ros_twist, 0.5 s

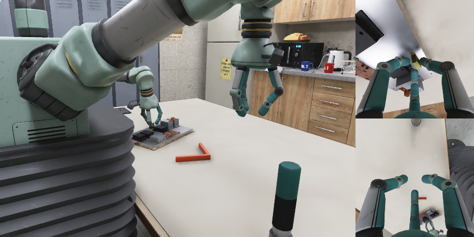R 416 -300 284, 0 0 -100, -64 77 0, 36, tips 0 -26 146, 22 13 146, -23 13 146. L 506 422 47, 21 12 -97, -43 90 2, 24, tips 0 20 147, 17 -10 146, -17 -10 147. Base. Camera -8 -716 421, 48 83 -27, 87 -50 1

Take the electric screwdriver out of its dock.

right_twist: {linear: {x: 0.000, y: 0.000, z: 0.000}, angular: {x: 0.00, y: 0.00, z: 0.00}}
right_gripper: {position: 0.036}
right_thumb: {thumb_x: 0.000, thumb_y: 0.000, thumb_z: 0.000}
right_index: {index_x: 0.000, index_y: 0.000, index_z: 0.000}
right_middle: {middle_x: 0.000, middle_y: 0.000, middle_z: 0.000}
left_twist: {linear: {x: 0.000, y: -0.001, z: 0.061}, angular: {x: 0.00, y: 0.00, z: 0.00}}
left_gripper: {position: 0.024}
left_thumb: {thumb_x: 0.000, thumb_y: 0.000, thumb_z: 0.000}
left_index: {index_x: 0.000, index_y: 0.000, index_z: 0.000}
left_middle: {middle_x: 0.000, middle_y: 0.000, middle_z: 0.000}
cmd_vel: {linear: {x: 0.000, y: 0.000}, angular: {z: 0.000}}
